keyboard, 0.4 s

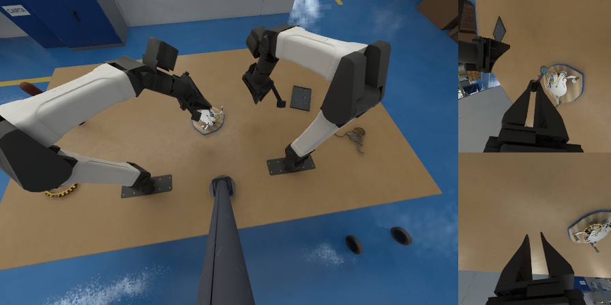R 124 509 452, -15 97 18, -78 -1 -62, 23. L -75 440 363, 58 74 34, -67 67 -32, 11. Camera 621, 0 92 39, 100 0 0

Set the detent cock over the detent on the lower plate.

R> d2 f1 l1 L> a8 f38 w21 k17 q17 j9 x10
